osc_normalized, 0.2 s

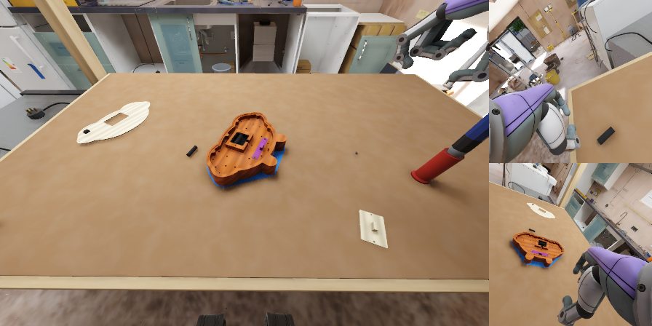R 483 -291 1031, 0 0 -100, 77 64 0, 31, tips 16 15 107, 16 78 108, 7 43 74, -10 40 66. L 279 582 837, 1 0 -100, 26 -97 0, 11, tips 18 -29 106, 17 -66 108, 6 -43 74, -10 -40 66. Base. Head 0 50. Camera 203 0 1147, 64 0 -77, 0 -100 0

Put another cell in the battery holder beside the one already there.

[0.000, 0.000, 0.000, 0.000, 0.000, 0.000, 0.36, 0.000, 0.000, 0.000, 0.000, 0.000, 0.000, 0.000, 0.000, 0.000, 0.000, 0.000, 0.000, -0.053, 0.075, -0.086, -0.006, -0.001, 0.175, 0.77, 0.000, 0.000, 0.000, 0.000, 0.000, 0.000, 0.000, 0.000, 0.000, 0.000, 0.000, 0.000, 0.000, 0.000, 0.000, 0.000, 0.000]
